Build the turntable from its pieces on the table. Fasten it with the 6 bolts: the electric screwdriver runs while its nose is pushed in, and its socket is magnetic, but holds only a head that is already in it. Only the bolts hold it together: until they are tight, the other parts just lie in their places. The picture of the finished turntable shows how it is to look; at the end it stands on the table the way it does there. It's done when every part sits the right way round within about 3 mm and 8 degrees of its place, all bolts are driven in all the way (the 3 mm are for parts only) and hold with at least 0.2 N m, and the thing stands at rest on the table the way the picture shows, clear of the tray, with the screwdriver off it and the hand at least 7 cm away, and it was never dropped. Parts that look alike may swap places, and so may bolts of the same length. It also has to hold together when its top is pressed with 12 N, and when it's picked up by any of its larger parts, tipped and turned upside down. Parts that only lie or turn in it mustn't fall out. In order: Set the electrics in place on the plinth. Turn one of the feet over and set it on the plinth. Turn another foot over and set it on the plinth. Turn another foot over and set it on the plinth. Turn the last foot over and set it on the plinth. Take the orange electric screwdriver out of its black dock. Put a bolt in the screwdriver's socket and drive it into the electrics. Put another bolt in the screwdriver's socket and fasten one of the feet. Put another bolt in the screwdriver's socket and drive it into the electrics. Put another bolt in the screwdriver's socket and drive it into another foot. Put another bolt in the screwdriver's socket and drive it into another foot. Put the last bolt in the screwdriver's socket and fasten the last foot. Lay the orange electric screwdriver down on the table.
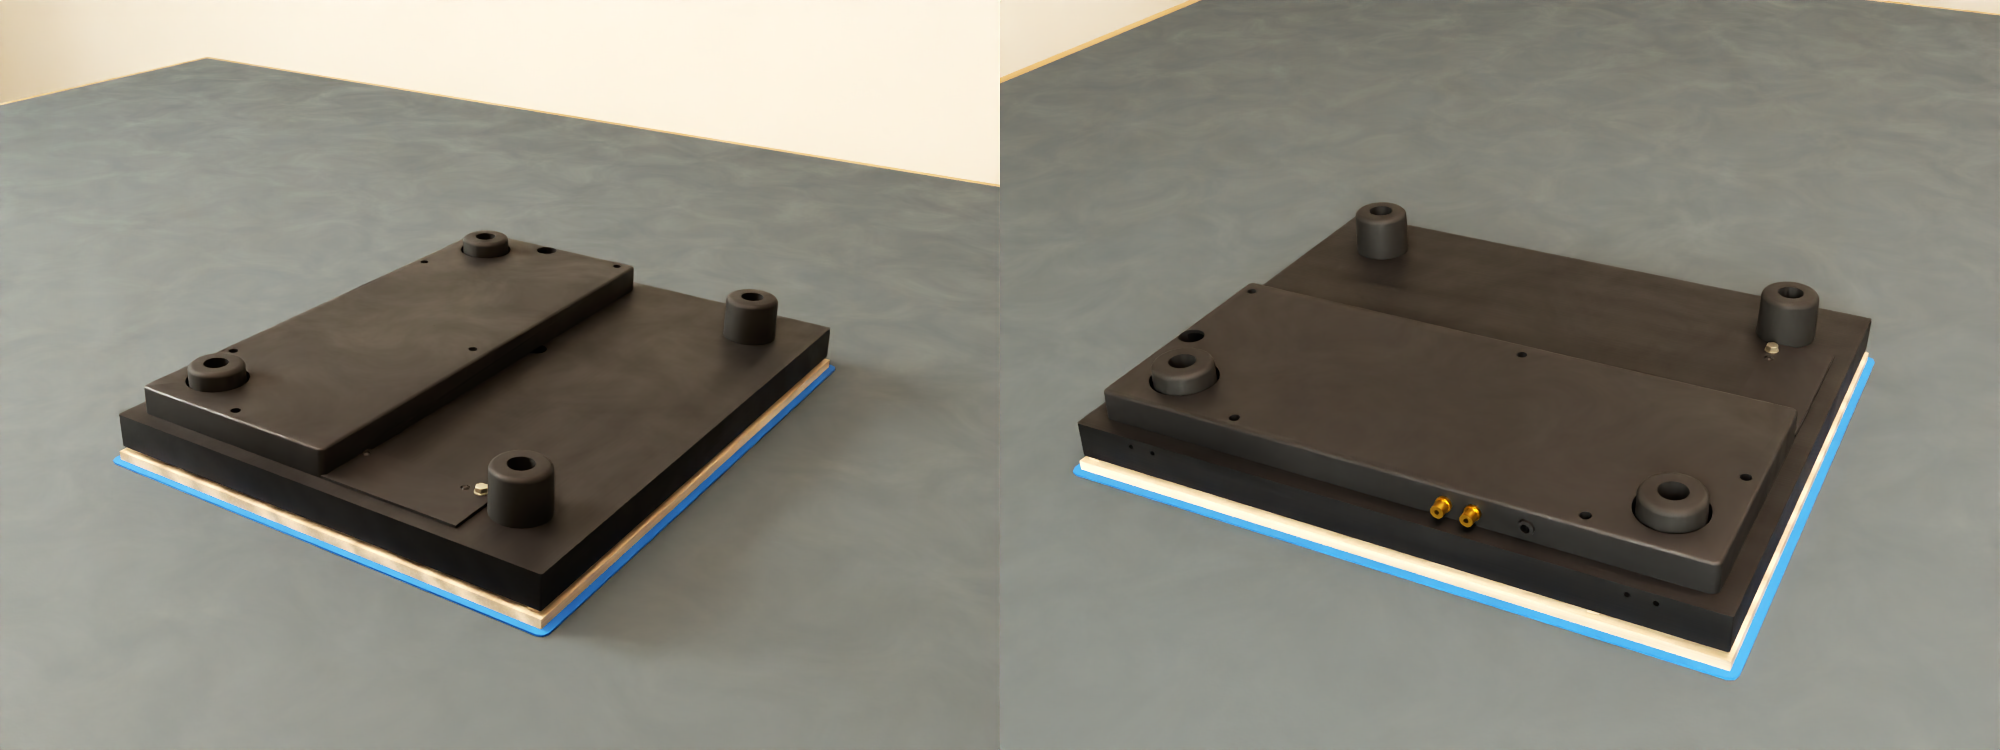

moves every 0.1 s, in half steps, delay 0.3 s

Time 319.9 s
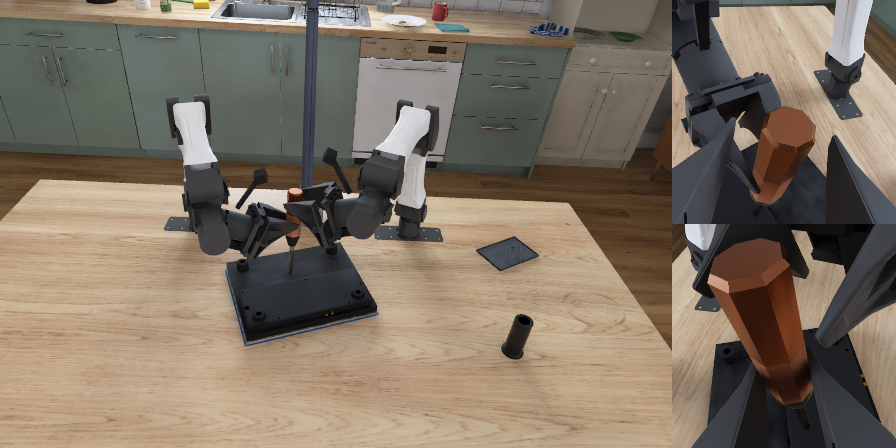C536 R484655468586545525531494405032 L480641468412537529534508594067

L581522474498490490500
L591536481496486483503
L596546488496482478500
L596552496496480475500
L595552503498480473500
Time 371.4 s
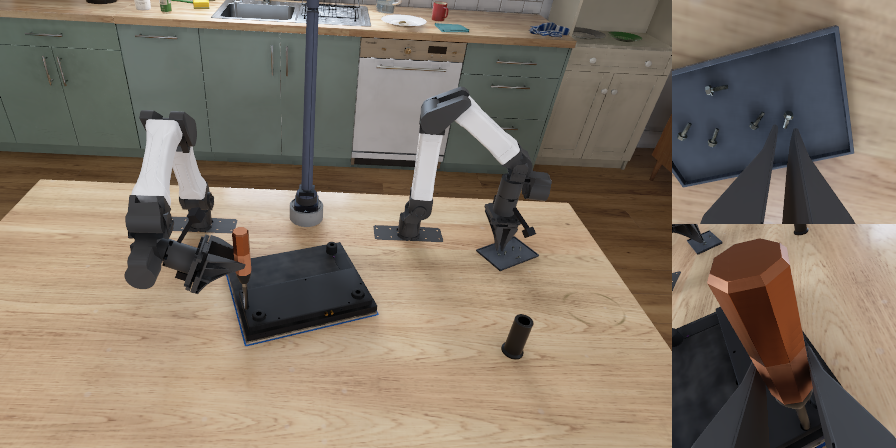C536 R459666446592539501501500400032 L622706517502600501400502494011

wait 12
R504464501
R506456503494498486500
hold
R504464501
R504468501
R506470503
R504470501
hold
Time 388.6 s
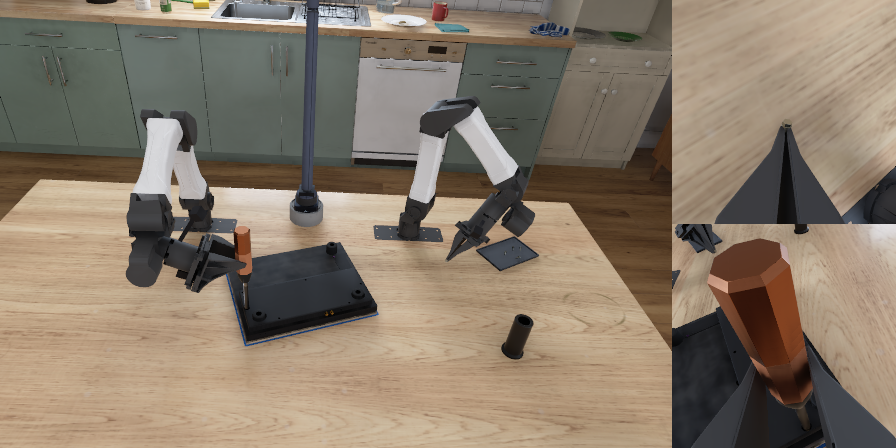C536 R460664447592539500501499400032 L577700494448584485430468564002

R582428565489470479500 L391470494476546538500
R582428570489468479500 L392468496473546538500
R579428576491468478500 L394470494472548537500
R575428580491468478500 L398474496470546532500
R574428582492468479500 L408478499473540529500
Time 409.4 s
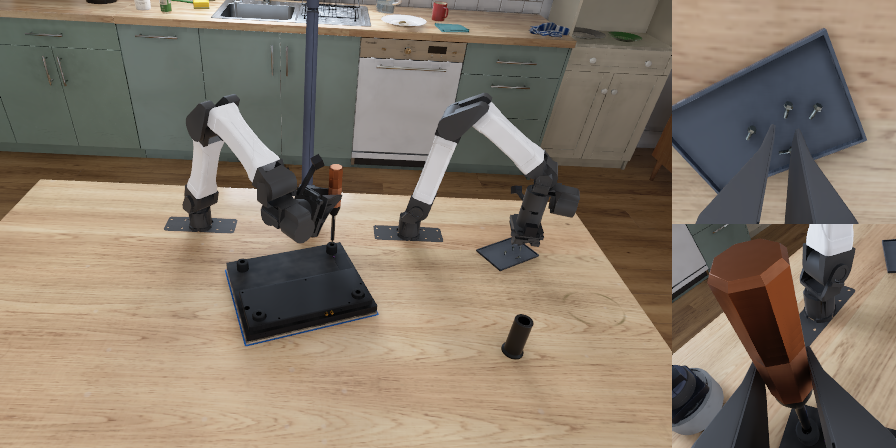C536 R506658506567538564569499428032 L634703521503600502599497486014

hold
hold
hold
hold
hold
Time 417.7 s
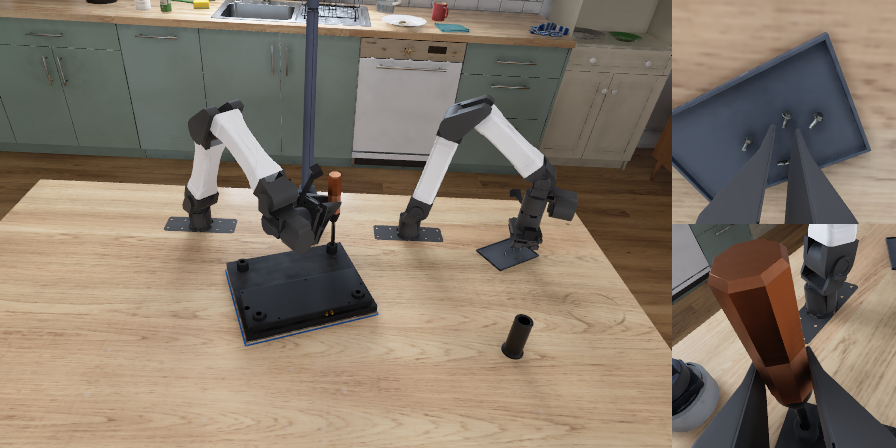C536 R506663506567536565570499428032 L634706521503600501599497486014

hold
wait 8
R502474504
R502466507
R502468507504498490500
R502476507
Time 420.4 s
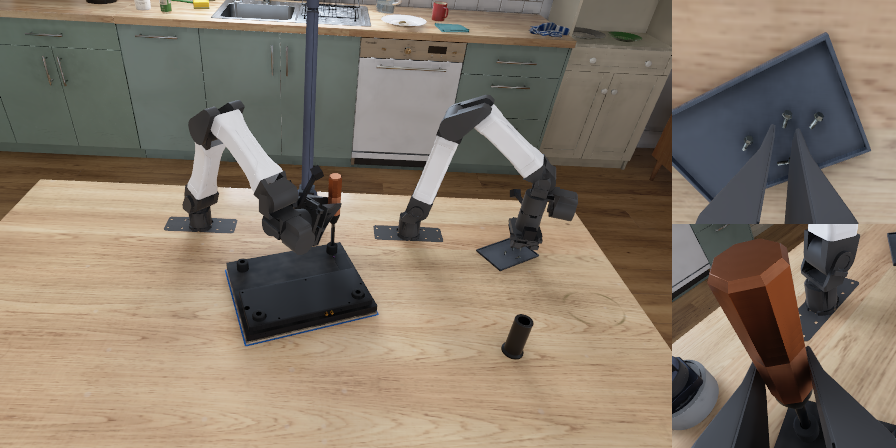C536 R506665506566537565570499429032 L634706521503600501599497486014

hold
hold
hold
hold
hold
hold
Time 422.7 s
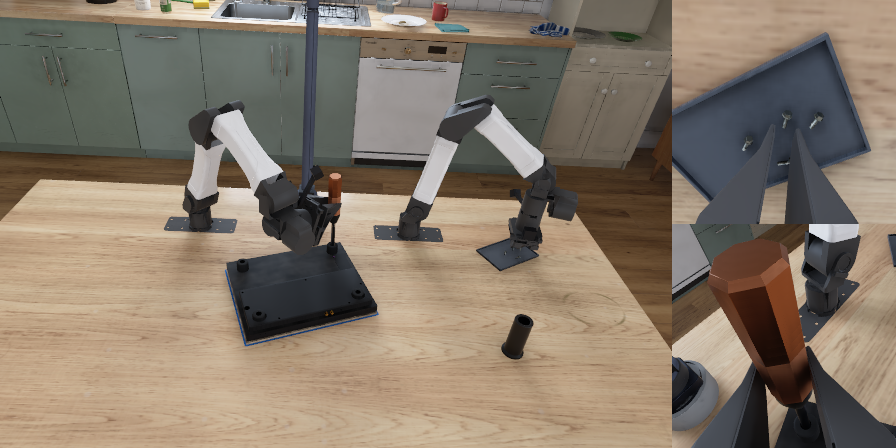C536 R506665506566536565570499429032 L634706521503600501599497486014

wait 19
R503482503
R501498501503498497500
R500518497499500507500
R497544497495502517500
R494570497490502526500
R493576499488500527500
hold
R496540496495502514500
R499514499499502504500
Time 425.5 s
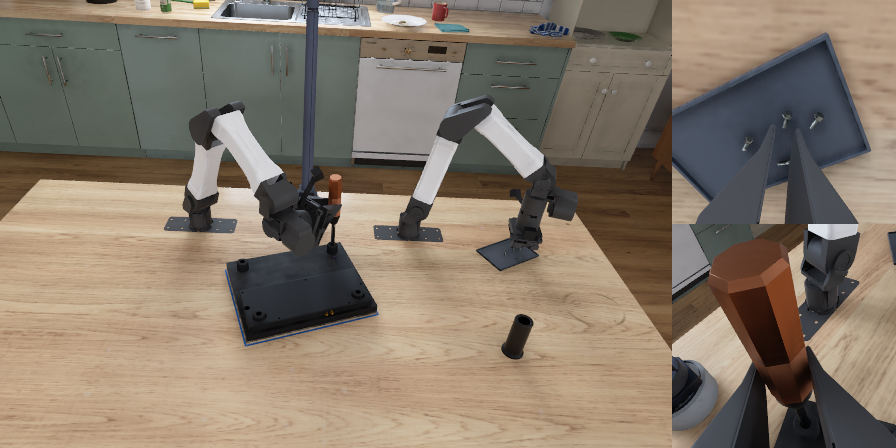C536 R506667506565539565570501429032 L634706521503600501599497486014

R500498500500500497500
R501484501502500491500
R502480504504498490500
hold
hold
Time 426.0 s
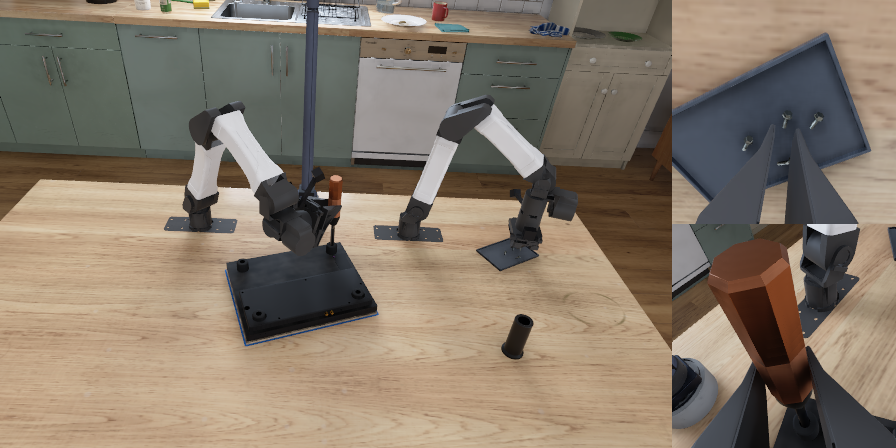C536 R506666506566538565570501429032 L634706521503600501599497486014

R501482501
hold
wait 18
R501476501502500491500
R502464504502498489500
R502458504504498487500
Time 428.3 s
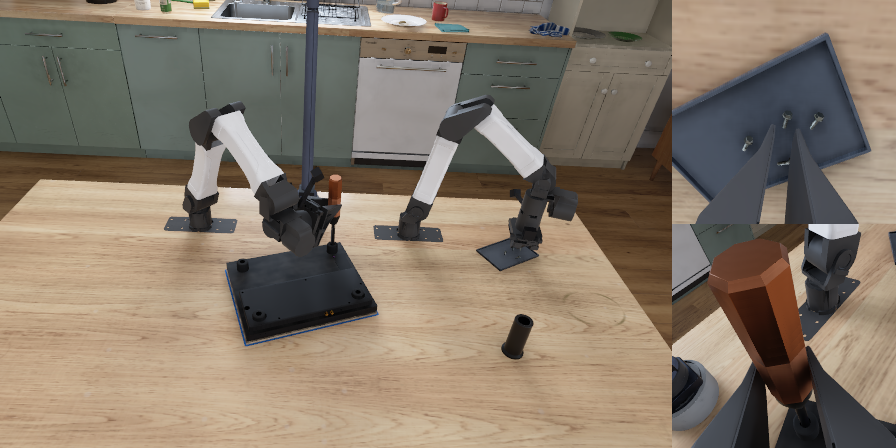C536 R506666507566536566570500429032 L634706521503600501599497486014

R501460496504500487500
R501464496504500487500
hold
hold
R501466499504500487500
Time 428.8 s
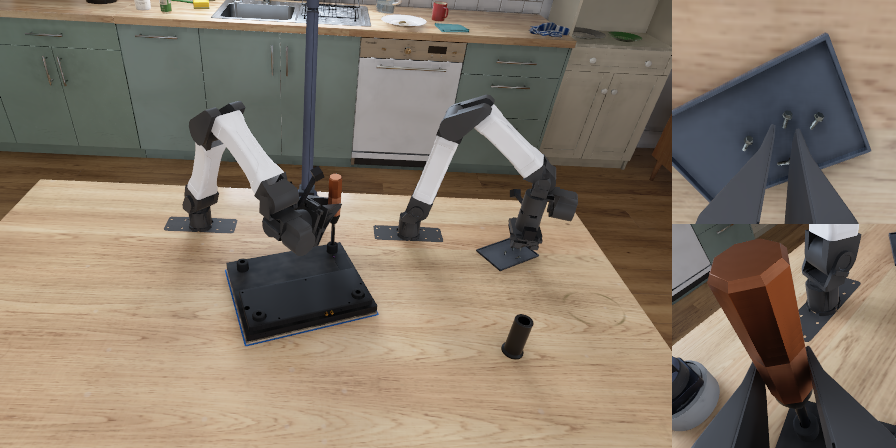C536 R506665506566536565570500429032 L634706521503600501599497486014

hold
hold
hold
hold
hold
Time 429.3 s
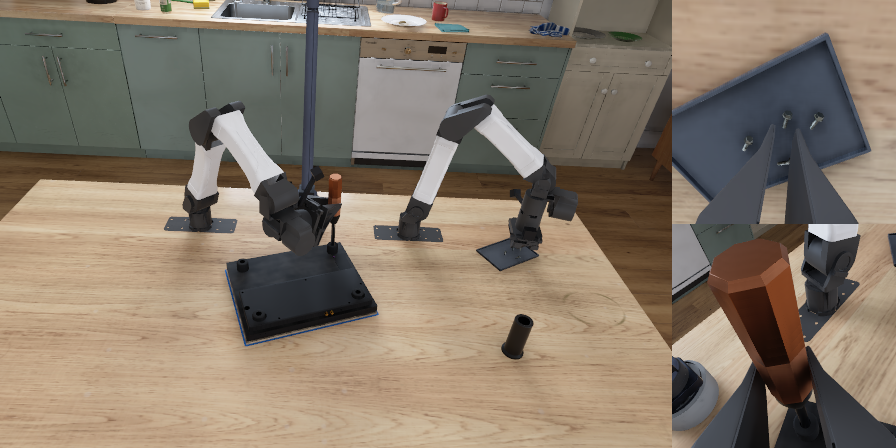C536 R506665506567536565570500428032 L634706521503600501599497486014

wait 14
R500464500
R502460507504498487500
R503458511
R502462507504498487500
R502468504
R502470504507498487500
R503472506
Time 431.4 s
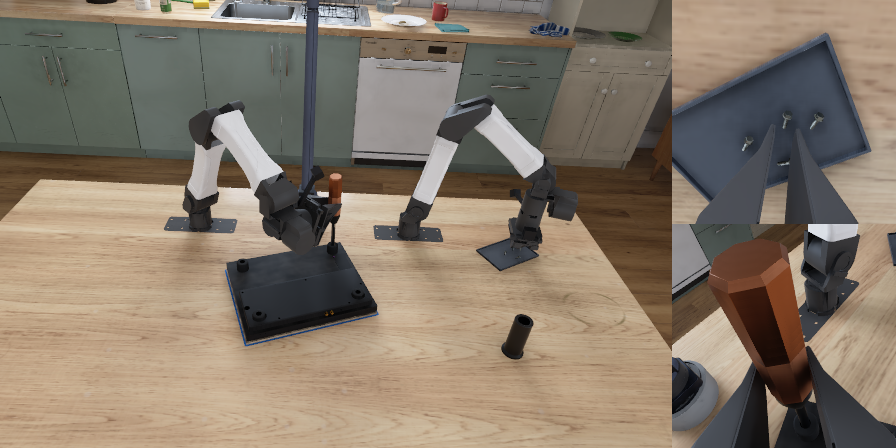C536 R507665506566537565570500429032 L634706521503600501599497486014

hold
hold
hold
hold
hold
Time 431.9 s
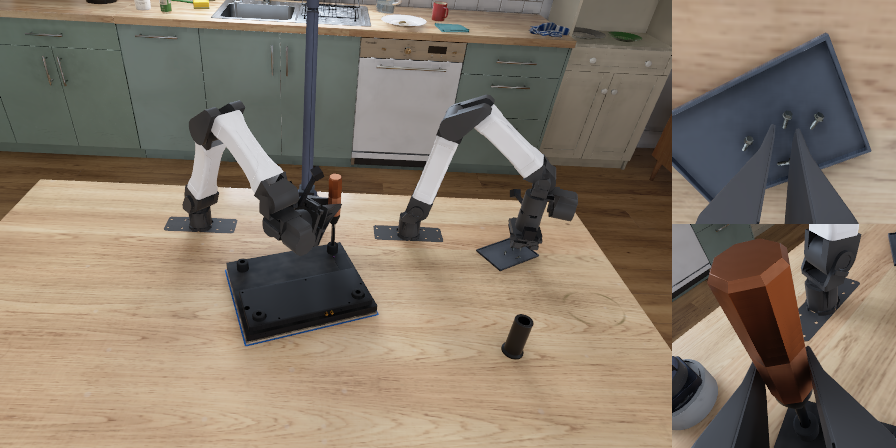C536 R507665507566537565570499429032 L634706521503600501599497486014

hold
hold
hold
hold
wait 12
R503468503
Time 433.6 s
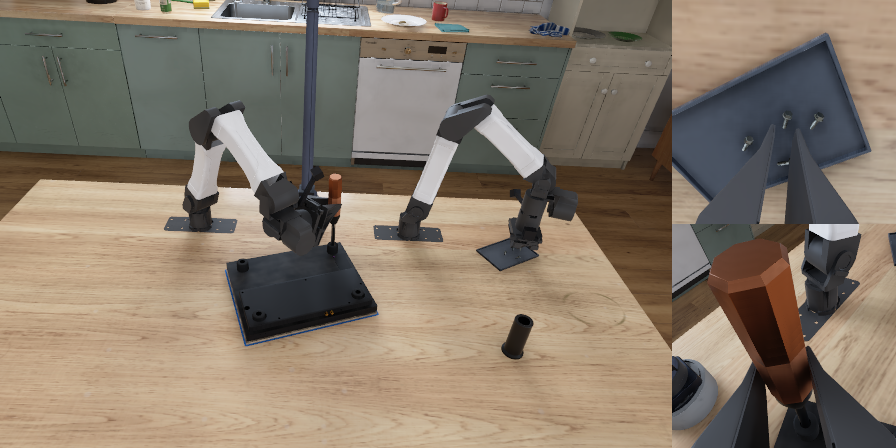C536 R507665507566537565570499429032 L634706521503600501599497486014

R503468500
R501466499508500488500
R500462497507500487500
hold
R499462499
hold
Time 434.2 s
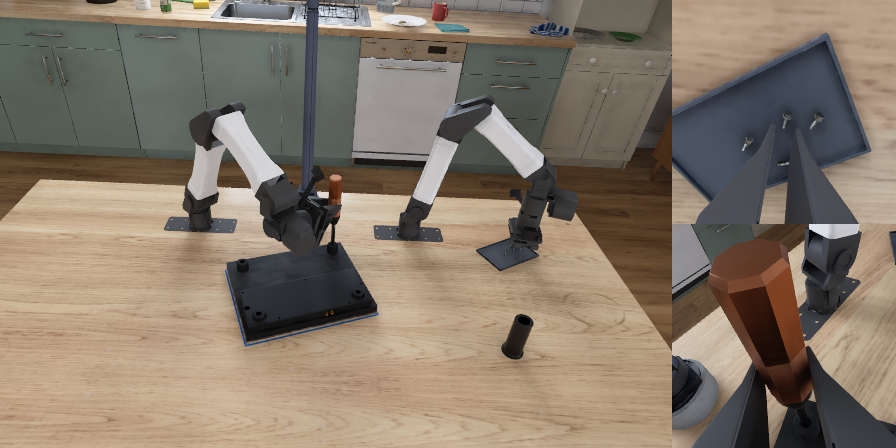C536 R506666506566537565570500429032 L634706521503600502599497486014

R501464499
hold
hold
hold
hold
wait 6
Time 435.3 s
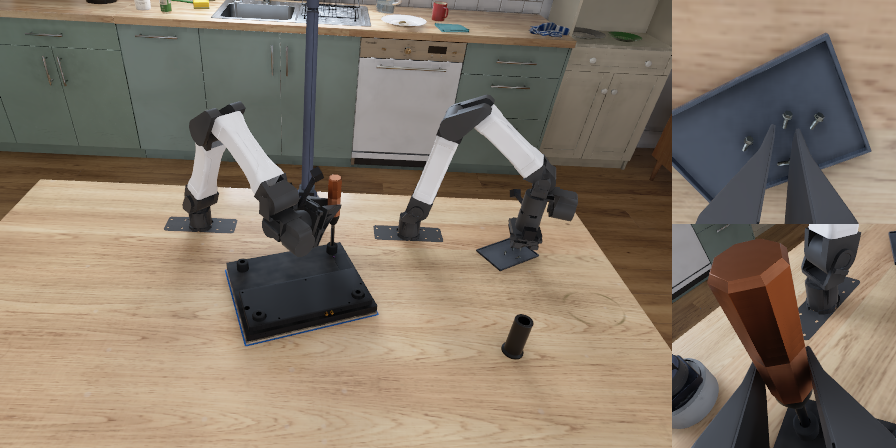C536 R506666506566537565570500429032 L634706521503600502599497486014

hold
hold
hold
hold
hold
hold
hold
hold
R501464499
R503464497505500488500
R503464497
hold
R501466499
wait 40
R501470499
R500472500
R500472500
R500474500
R500482500505500491500
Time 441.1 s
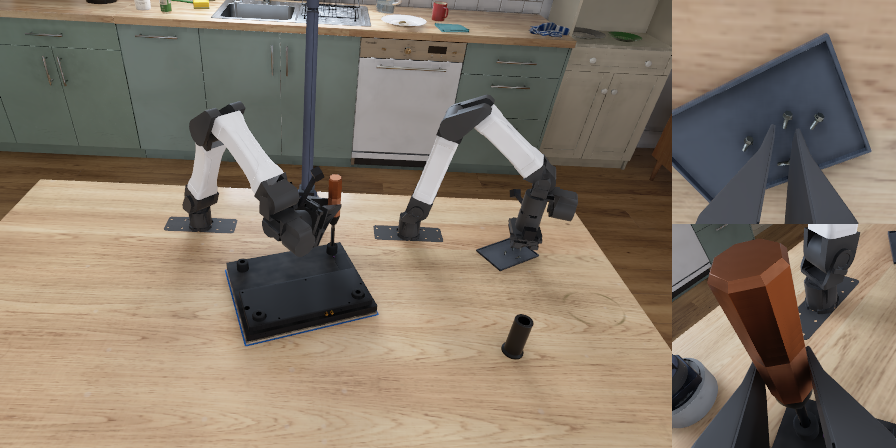C536 R506665505566537565570500429032 L634706521503600502599497486014

R499492499504500496500
R497510497500500503500
R497530497498500509500
R496552496495500517500
R493572496491500524500
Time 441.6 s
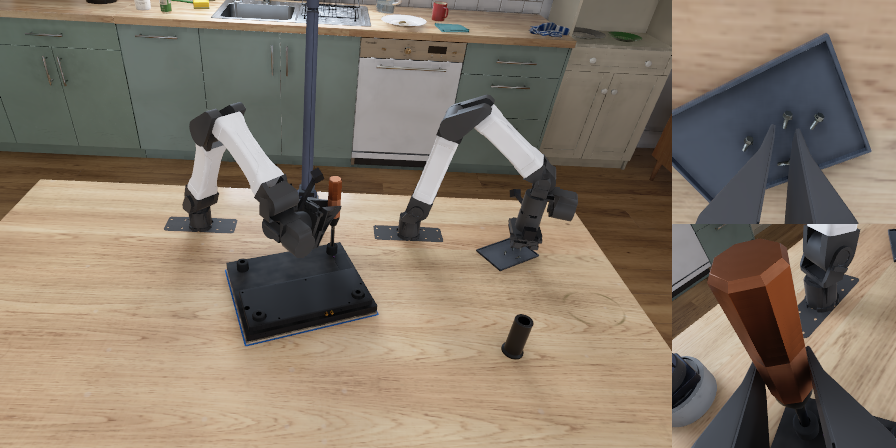C536 R506667505566537565570500429032 L634706521503600502599497486014

R488586492487502532500
R484598491486502536500
R484600494485500537500
hold
hold
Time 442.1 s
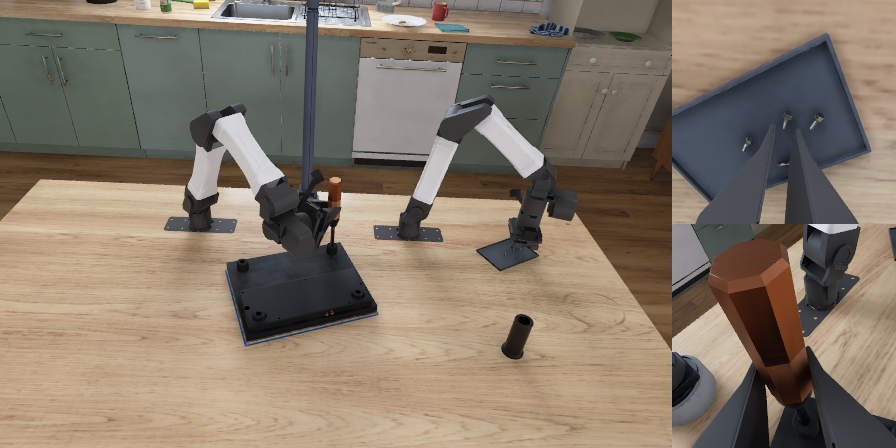C536 R506668506565539565571501429032 L634706521503600502599497486014

hold
hold
hold
R486594492484502535500
R486592492
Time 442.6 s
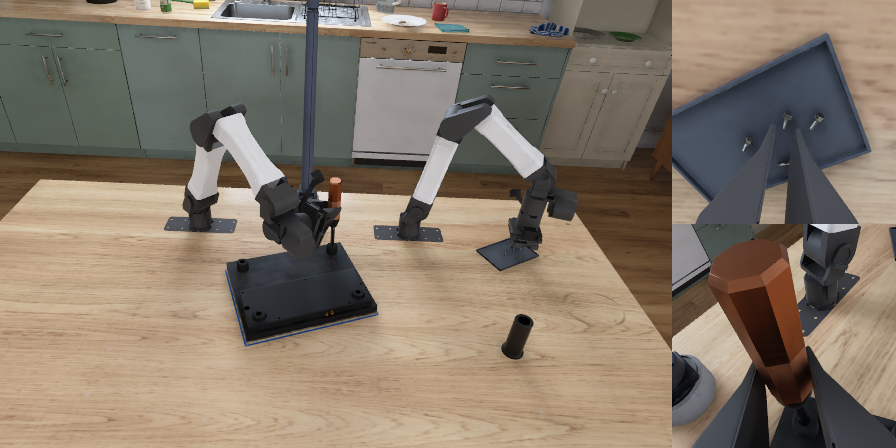C536 R506668506565539565571501429032 L634706521503600502599497486014

R484594494
R484596494484500535500
R484596494
R484598494
hold
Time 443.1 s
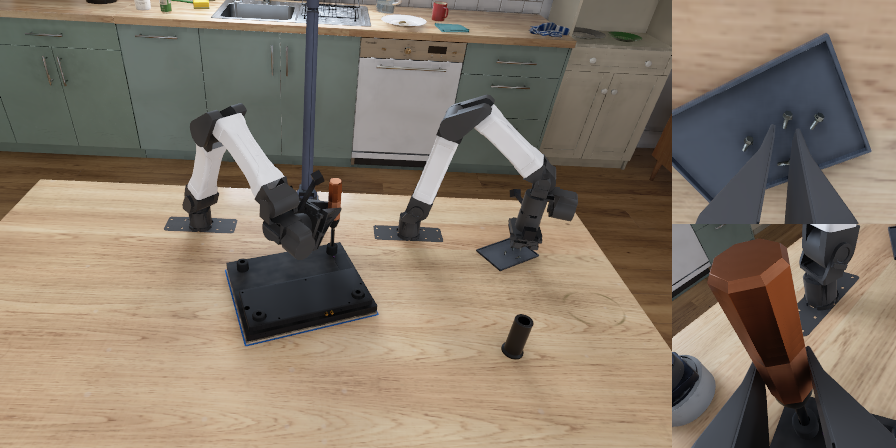C536 R506669506565539565570501429032 L634706521503600502599497486014

R484596494
hold
hold
hold
R484598494 L501504501
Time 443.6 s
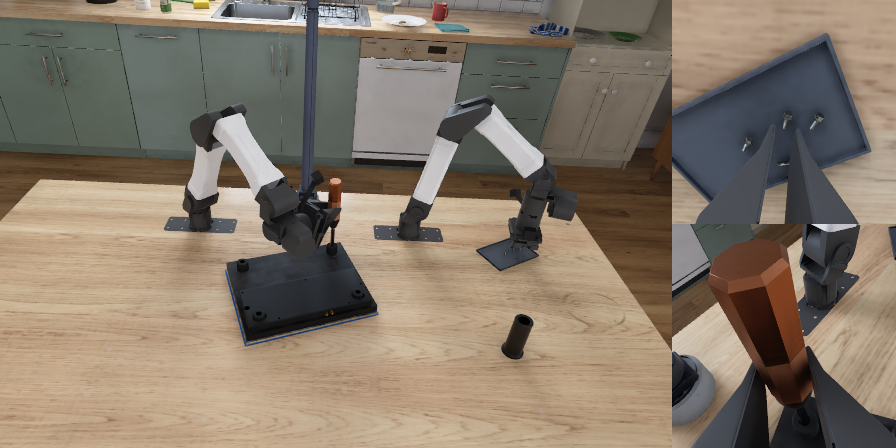C536 R506669506565539565571501429032 L634706521503600502599497486014

R484600494485500537500 L500508503
R483600492 L499510504
L499510504501502501500
R483602492 L500510503
L499508501
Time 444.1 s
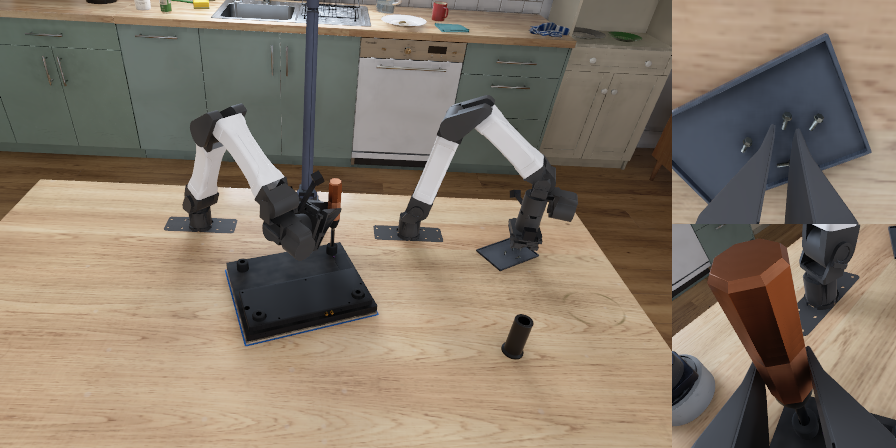C536 R506669506565539565571501429032 L634707522503600501599497486014

R483602495 L497508503
L499508504
hold
hold
R481602494 L500502503500500500486
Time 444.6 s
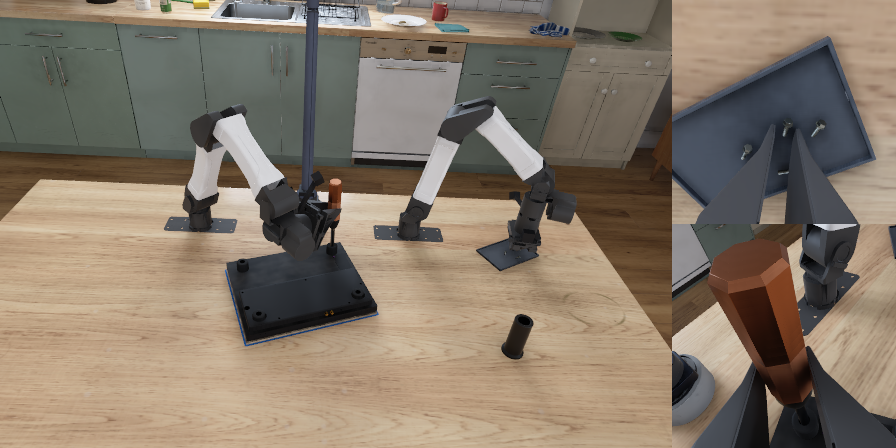C536 R506669506565539565571501429032 L634708522503600502599497485014

hold
hold
hold
hold
hold
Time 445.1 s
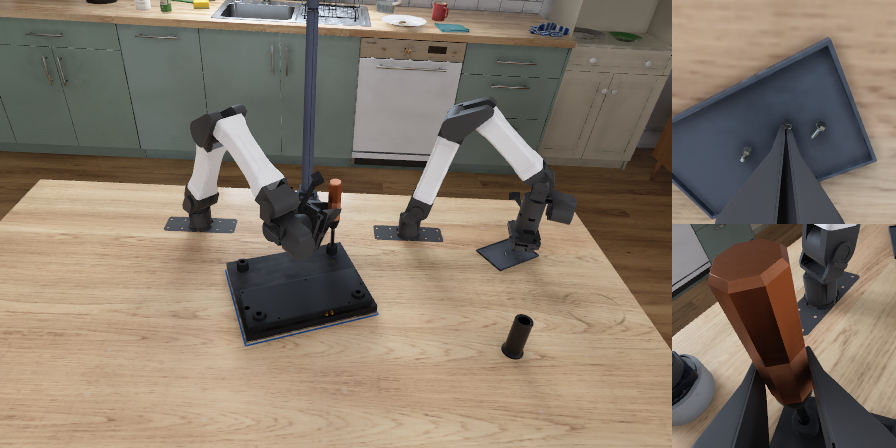C536 R506669506565539565571501429032 L634708522503600502599497485002

hold
R481604494
hold
R483602492485500537500
hold
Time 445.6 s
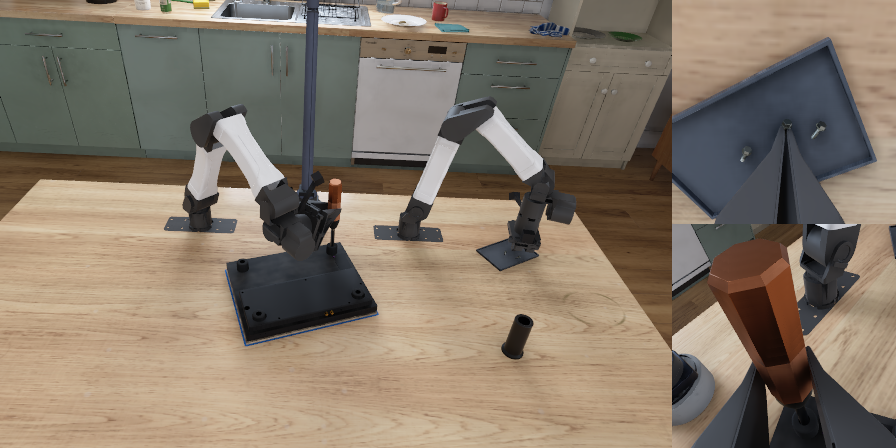C536 R506669506565539565571501429032 L634708522503600502599497485002

R484604494
hold
hold
hold
R481604494
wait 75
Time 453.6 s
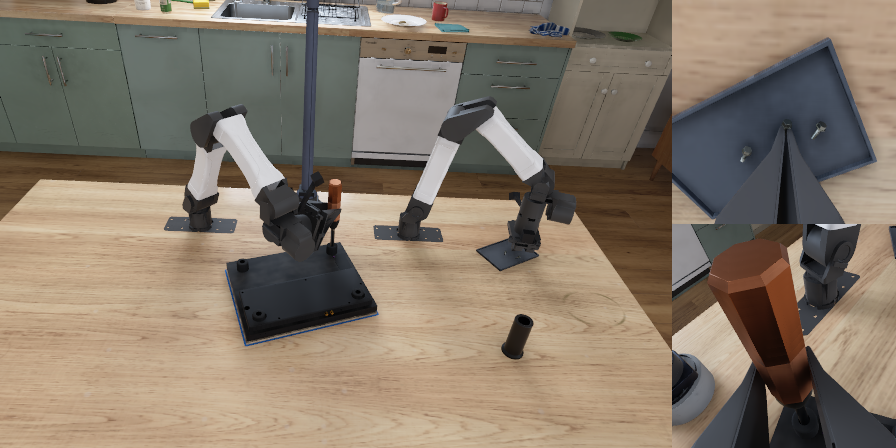C536 R506669506565538566571501429032 L634708522503600502599497485002

hold
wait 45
R484598494484500535500 L499498501
R488566495488500525500 L500478500
R496530496493500513500 L494458500500498500500
R499506499497500506500 L464460489503488506500
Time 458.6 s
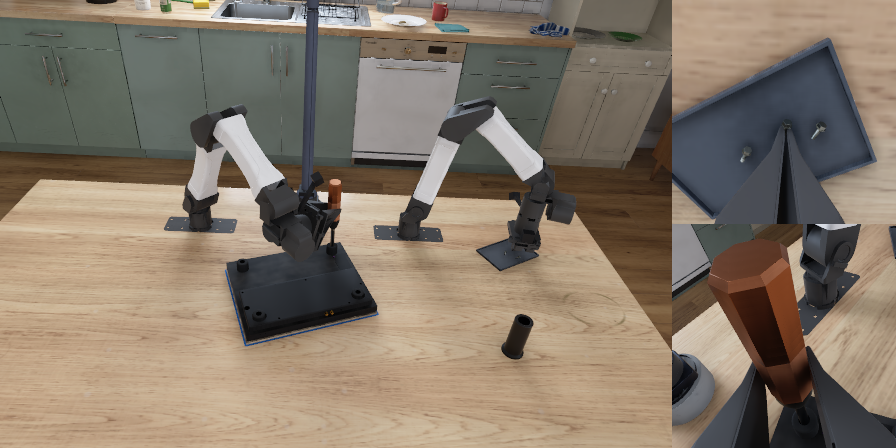C536 R506669506565538565571501429032 L634708522503600502599497485002

R500490497500502497500 L425476475509478514500
R501472501502500491500 L398490466515472519500
R500456503504500487500 L390498469518468519500
R500450500504500487500 L386502476521466519500
R500446503 L382506478524466522500
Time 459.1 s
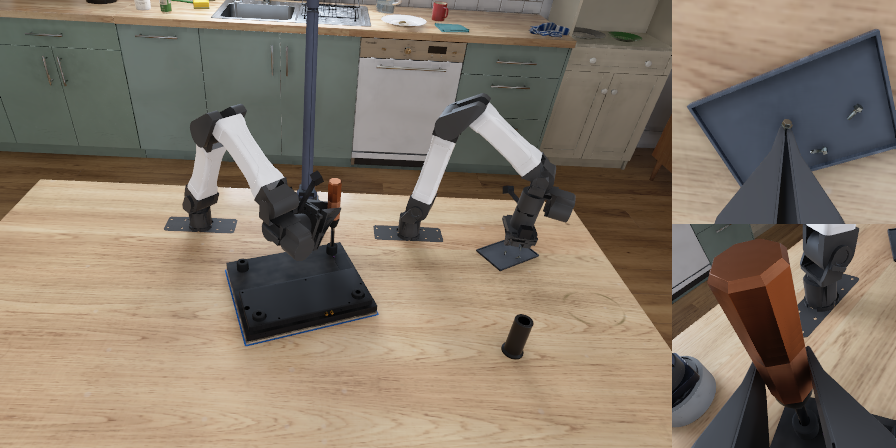C536 R506667505566536566570501429032 L624702518495600506600505495002

R500440500 L383506476524468522500
R500438503505500486500 L383508476524468525500
R500440503505502486500 L386506476522468526500
R500444503 L386504476522468529500
R499446504 L383496476525468529500
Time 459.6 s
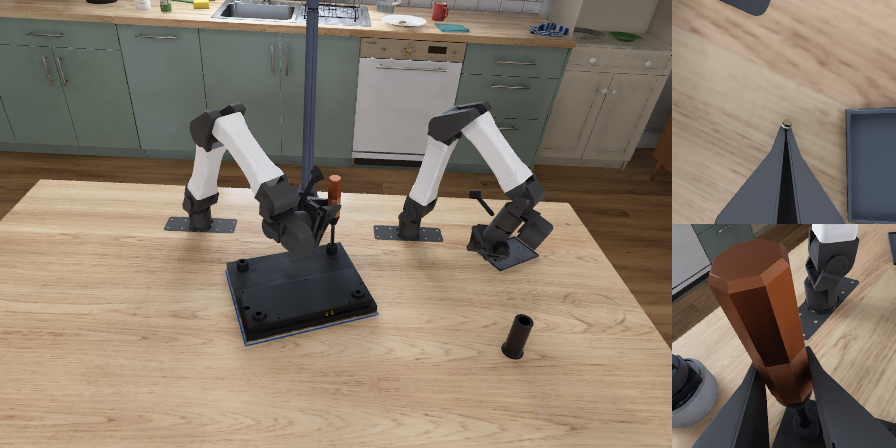C536 R506664505566536565570500429032 L595703511474595519594521525002

R500448503 L382488478528468529500
R501436501 L385480481531470526500
R503418500502500483500 L387474480533470523500
R505402488500504476500 L389468479533468520500
R508394483497504470500 L389464476535466518500
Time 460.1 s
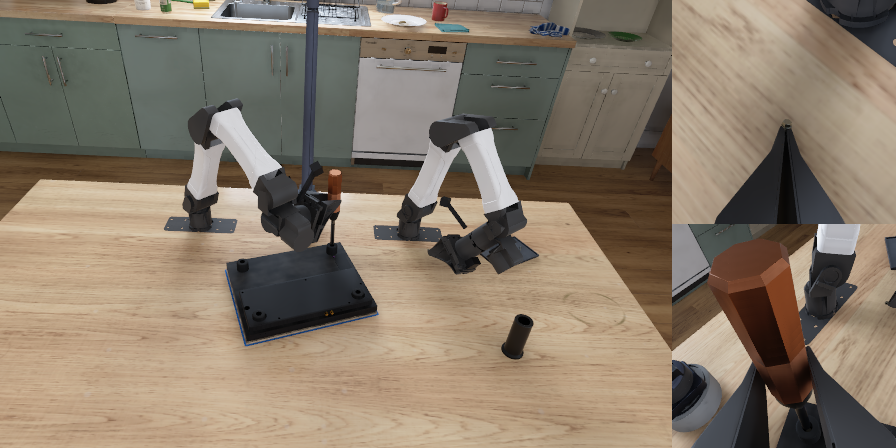C536 R506661505567536565570500428032 L567703505447581526577533555002

R505396483500504470500 L390464472536466520500
R502406486502502472500 L392466466538466521500
R502422489502500474500 L395466466538468524500
R502434489501498479500 L405466470538470524500
R502444489502498480500 L423470478536476520500
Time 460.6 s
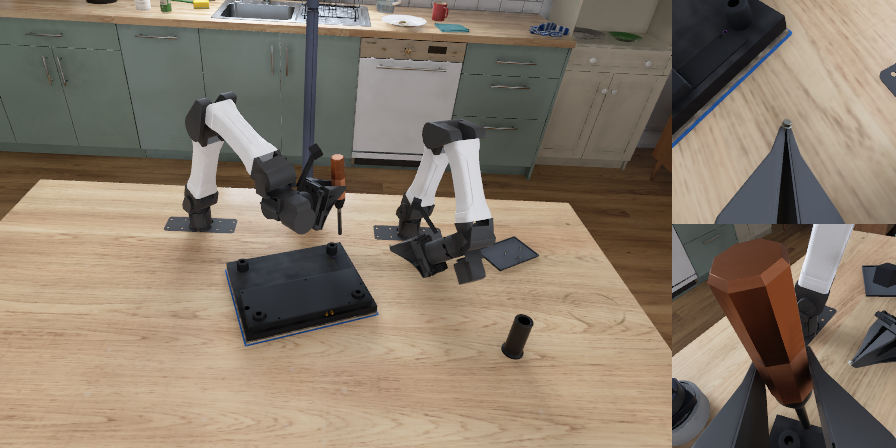C536 R508648501573533560566491425032 L539695498426561528552524582002

R501452490502498480500 L437474483530482517500
R500458494 L451478488523486513500
R500460494502498483500 L463480493516490509500
L473484500509496505500
L482488502
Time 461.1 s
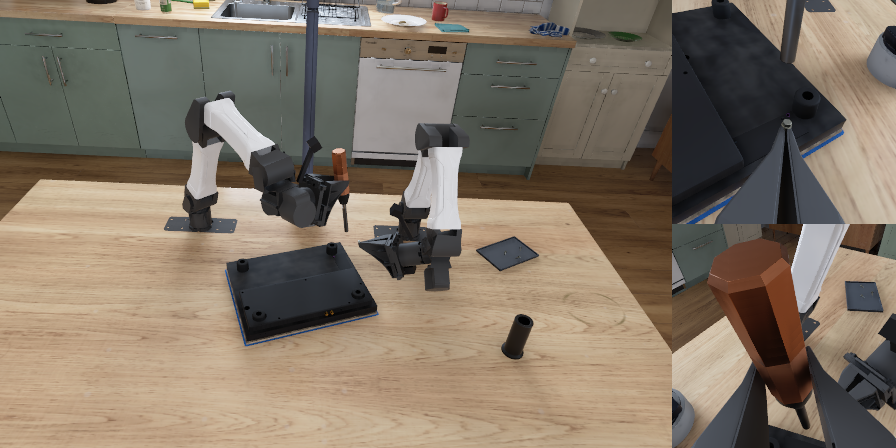C536 R510644497576531558564486424032 L519687492412539525530506595002

L486490503
L490492505
L494496503
hold
hold
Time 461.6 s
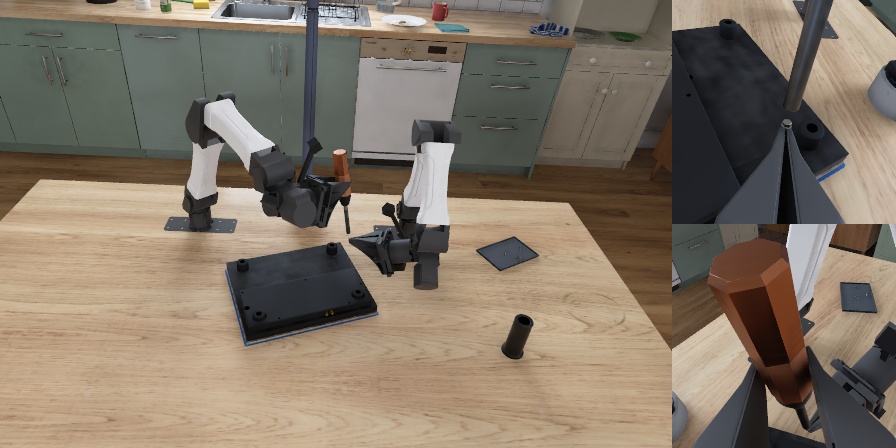C536 R510643496576530557563484424032 L514684491410535525527501596002

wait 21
L497496500
L499490499
L498486496
L497484497
R495466506505496488500 L497484497499498501500
R497484503504498493500 L497478497502496507500
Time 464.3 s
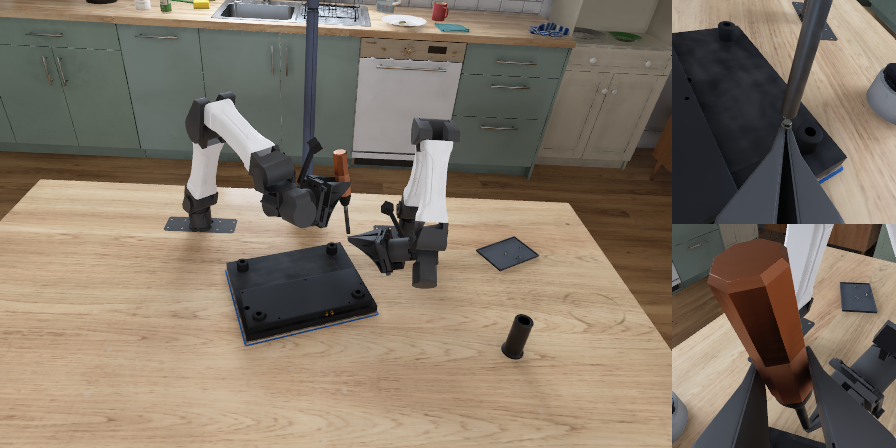C536 R510643496576530557563484424032 L513683492410535525527501596002

R498498496501502499500 L497474494505494510500
R500500494 L494472495
R500500500499500499500
L495474493505494510500
R498500496
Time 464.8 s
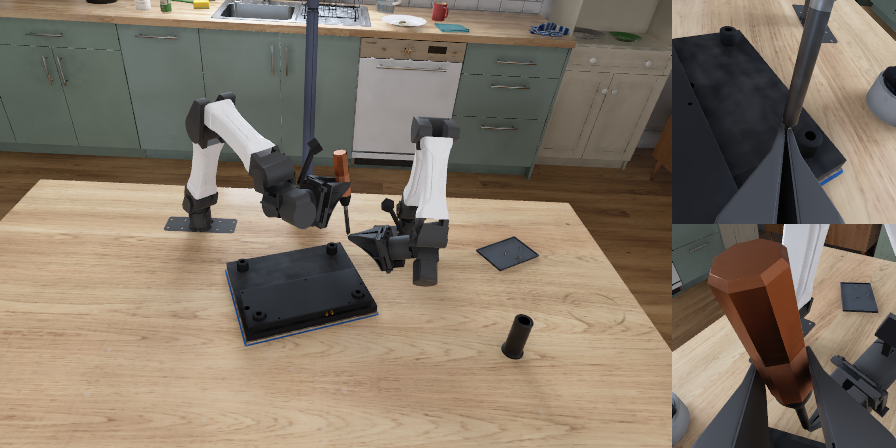C536 R510644496576530557563486424032 L513681491409535524526501596002

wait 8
L496474496
L496474499
L496476502503494511500
hold
hold
hold
hold
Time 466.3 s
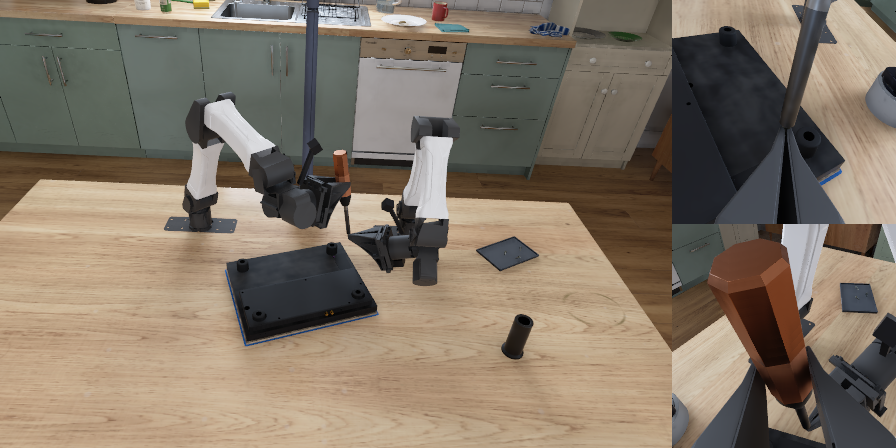C536 R510644496576530557563485424032 L513682492409535524526501597002

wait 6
L497476494
L497476489505494510500
L495476487
L497476486
L498476487505492510500
hold
hold
hold
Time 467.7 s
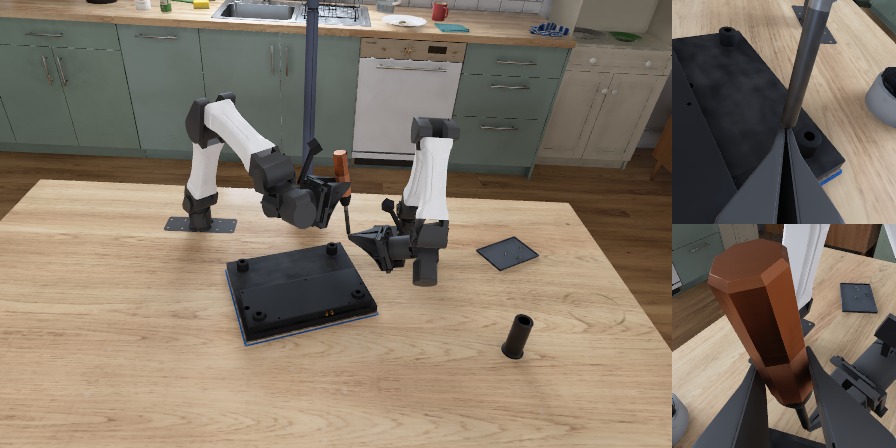C536 R510644496576530557563485424032 L514682491409534524526501596002

hold
hold
L497476489
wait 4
L495476490
L494476495
L494476495
L496476496503494511500
L496476496
hold
hold
